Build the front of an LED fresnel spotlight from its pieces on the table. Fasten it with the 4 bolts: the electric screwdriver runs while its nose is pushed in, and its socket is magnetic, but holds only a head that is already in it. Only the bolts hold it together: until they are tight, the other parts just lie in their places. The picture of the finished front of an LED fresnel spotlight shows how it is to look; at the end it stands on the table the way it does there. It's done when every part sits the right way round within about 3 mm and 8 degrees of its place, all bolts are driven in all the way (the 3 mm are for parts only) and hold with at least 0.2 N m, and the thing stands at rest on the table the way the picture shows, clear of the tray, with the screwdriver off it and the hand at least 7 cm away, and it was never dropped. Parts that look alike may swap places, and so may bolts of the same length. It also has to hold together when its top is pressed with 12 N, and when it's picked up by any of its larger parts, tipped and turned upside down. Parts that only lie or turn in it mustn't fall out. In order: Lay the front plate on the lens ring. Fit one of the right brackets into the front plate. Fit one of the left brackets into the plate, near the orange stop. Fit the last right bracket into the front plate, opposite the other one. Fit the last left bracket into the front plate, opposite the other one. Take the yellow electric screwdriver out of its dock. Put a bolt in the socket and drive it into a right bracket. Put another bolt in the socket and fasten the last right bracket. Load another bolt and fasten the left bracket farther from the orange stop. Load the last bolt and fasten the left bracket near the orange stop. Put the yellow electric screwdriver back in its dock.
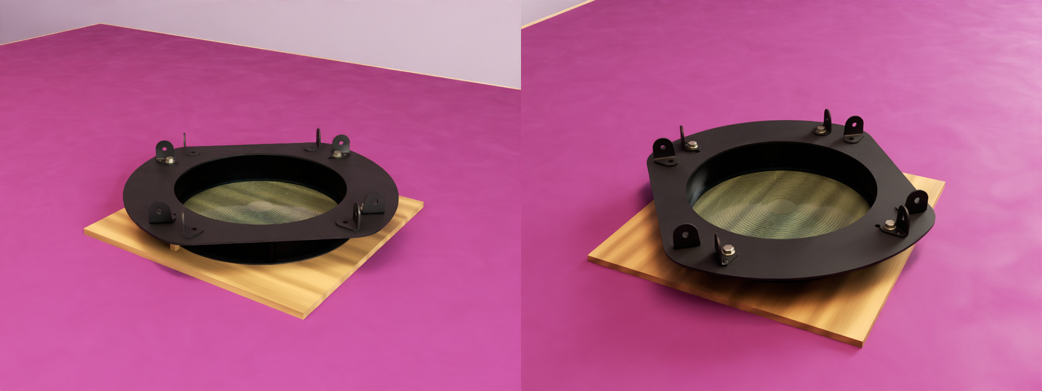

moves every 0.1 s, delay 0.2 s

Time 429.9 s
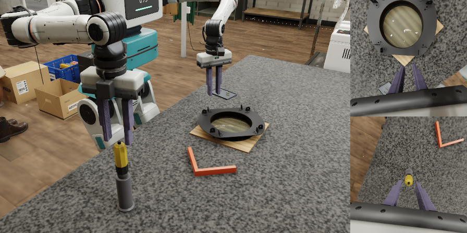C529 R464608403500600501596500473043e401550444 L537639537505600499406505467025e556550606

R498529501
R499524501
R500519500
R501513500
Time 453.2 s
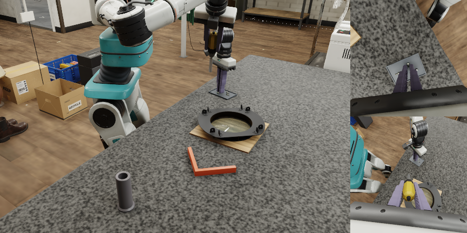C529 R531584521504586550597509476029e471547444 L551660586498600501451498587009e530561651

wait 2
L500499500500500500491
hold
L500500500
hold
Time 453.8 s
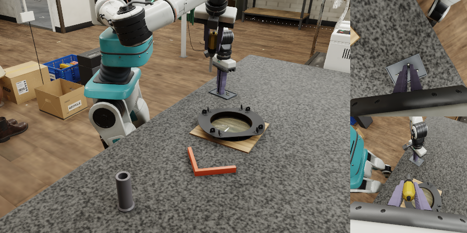C529 R531584521504586550597509476029e471547444 L551660585498600501451498587009e530562650

hold
hold
hold
hold
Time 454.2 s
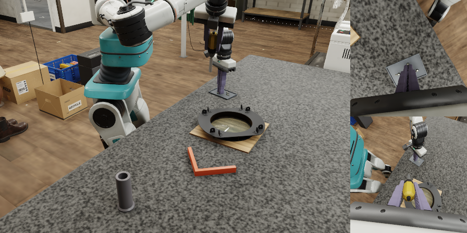C529 R531584521504586550597509476029e471547444 L551660585498600501451499587002e530562650

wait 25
R501500502 L500499500
R502500505500500499500 L500495499
R503501510500499499500 L500489499
R505502516500497498500 L500483499499499500500
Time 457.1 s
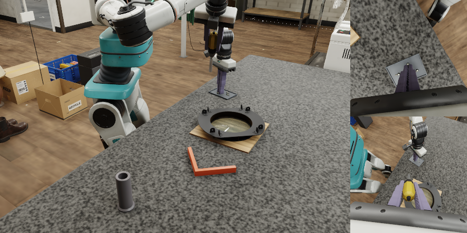C529 R532585522505586550597508476029e471547444 L551659585498600501451498587003e530561650

R507503523500496498500 L500479499498497500500e501486507
R509504530500496497500e524499512 L498476498495494501500
R510504534500495497500 L496475498492490503500e495490522
R509504536500495497500 L495476496487486504500
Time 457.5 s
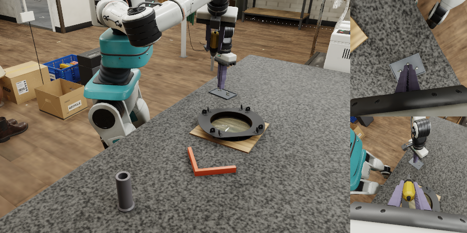C529 R535586532505586550598506481029e479548448 L550651585498600497447502585003e530556654

R508506533500495497500 L493481496485482505500
R508503528500496497500 L494480494483480506500
R506502522500497497500e515497512 L493481493483481508500
R504501516 L492481494483481509500
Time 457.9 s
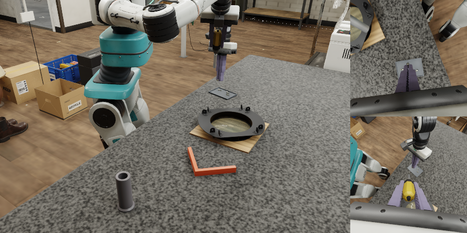C529 R539588546505587550599501488029e490548455 L548641583495597475426514566003e525555667

R502500509501499499500 L492480494483481510500
L493480494483482511500
R500500501 L493480494483483512500e483505524
R500500500 L493480494484483513500
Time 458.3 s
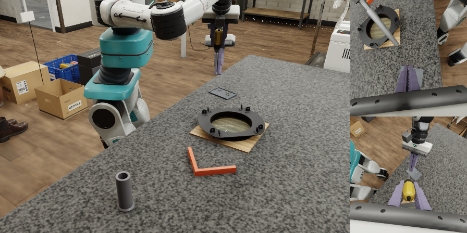C529 R540589550505586550600499490029e493547457 L545632580493586450409515539003e518559680

L493481493485485513500
L494486491487488512500
L495492489490492509500
L496498487494495505500
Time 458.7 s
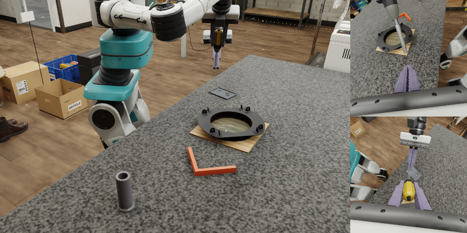C529 R540589551505586550600499490029e493548458 L542625576492571430401503515003e512562688

L497501487497498503500
L498503490499499501500
R500499500 L499503494
L499501498
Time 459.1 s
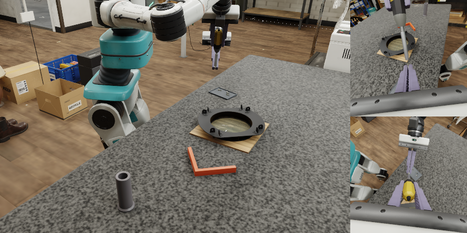C529 R540589550505586550600499490029e493548458 L541624571491566426401498510003e512564687

hold
hold
hold
hold
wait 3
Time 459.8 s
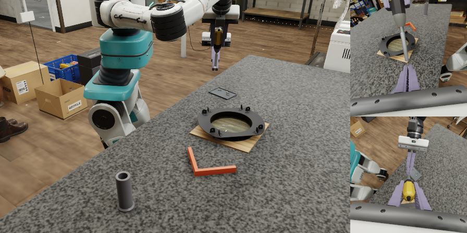C529 R540589550505586550600499490029e493548458 L541625571492567426400499510003e512564686

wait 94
L500499499
L500498498
L500497497
L500496497
L500496497
L499497498
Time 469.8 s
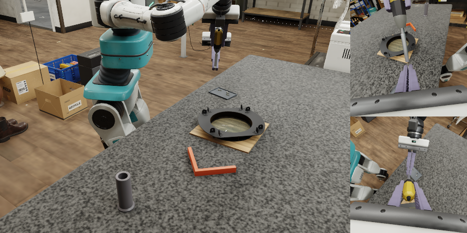C529 R540589550505586550600499490029e493548458 L541624570492567426400499510003e513563686

L499498498
L500498498
L500497497
R500500501500500500500 L499496497
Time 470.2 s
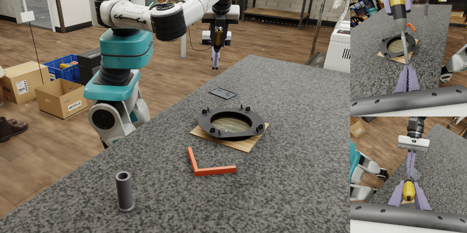C529 R540589550505586550600500490029e493548458 L540623569492567426400499510003e514563685

L499494496
L499494496
L499494496
L499493496
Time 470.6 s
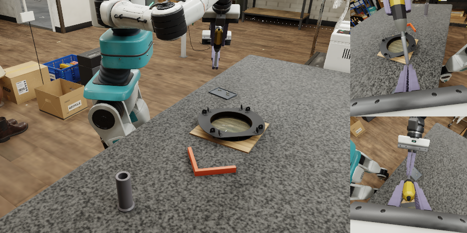C529 R540589550505587550600500491029e494547458 L540622568492568427400498509003e514562685

hold
R500502502 L500494497
L500497498
L500498499
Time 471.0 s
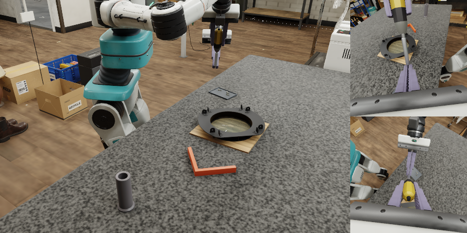C529 R540588550505587550600500491029e493547458 L540621568492568427400498510003e514562685

L500500500
L500500500
L500500500
hold
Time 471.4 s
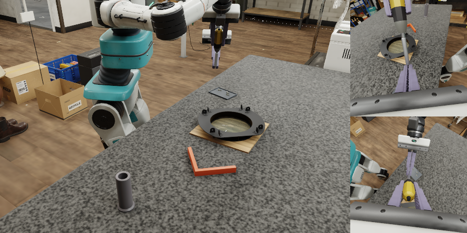C529 R540589550505587550600500490029e493547458 L540622568492567426400498510003e514562685

hold
hold
hold
hold
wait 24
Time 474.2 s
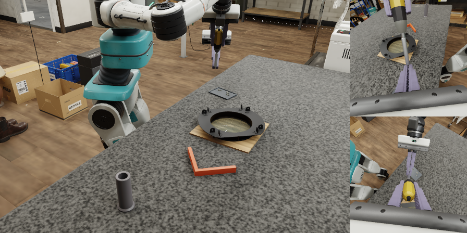C529 R540589550505587550600500490029e493548458 L540622568492567426400499510003e514563685

hold
L500499499499500500515
L500499499499500500510
hold
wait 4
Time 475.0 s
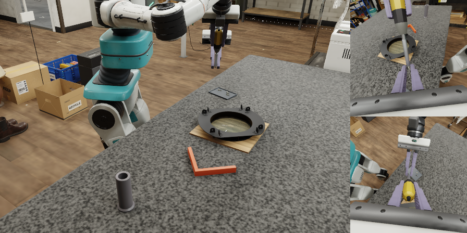C529 R540589551505586550600500490029e493548458 L541621568492566426400499510013e514563685

L500500502
L500499504
L501497508501500500500
L502495511501501499500
R499499499 L503496514502504496500
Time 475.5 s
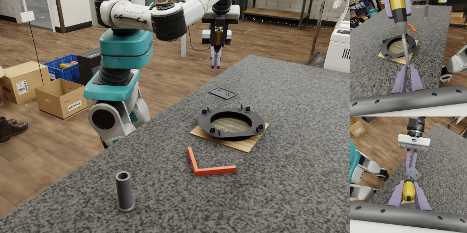C529 R540589551505586550600500490029e493548458 L541621569492566426400499510013e513562686

R499499498 L503499515504507493500
R498502494498500500500 L503504513506511489500
R497506489495500500500 L504509511507515486500
R494511481491500501500 L505513508508517484500
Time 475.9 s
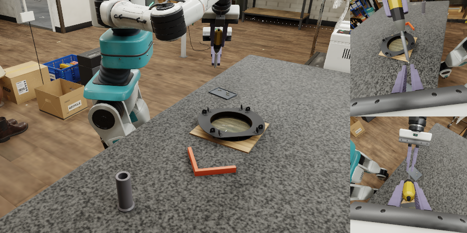C529 R540589550505587550600499490029e493548457 L542620575492570429402506517013e512561688

R491515474488500502500 L505514506509518484500
R488518467486500502500 L505515506509520484500
R487519464484500501500 L506515506509521485500
R488519463483500502500 L506515506509521486500e511494487
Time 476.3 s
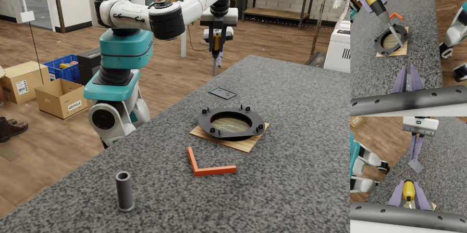C529 R536595541504593536600500490029e491547456 L544626579492580441413524544013e515560684

R489519463483500502500e496496497 L505515505509521486509
R489517466486500502500 L505515506510521487500
R491513471488500501500 L505515506510522488527
R492510478491500502500 L505515507509522489500
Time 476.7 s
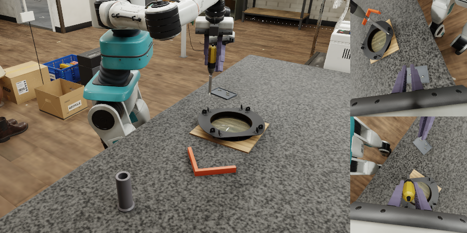C529 R531603525502599512600500491029e489545454 L547632581493589454439533572013e519557678

R495505487494500501500 L506514507509522490500
R497502494 L505513507510523491500
L505513507510524492500
L506514507510524493500
